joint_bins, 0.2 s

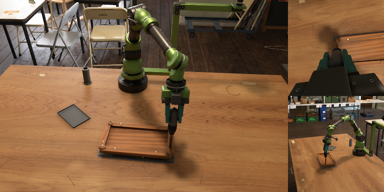R joints -12 30 19 78 -37 72 12, 490 199 202, 25 1 -97, 3 -100 0, 35. Camera 1166 121 830, -79 -4 -61, -6 100 1

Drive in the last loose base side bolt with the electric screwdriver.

128 128 128 128 128 128 128 67
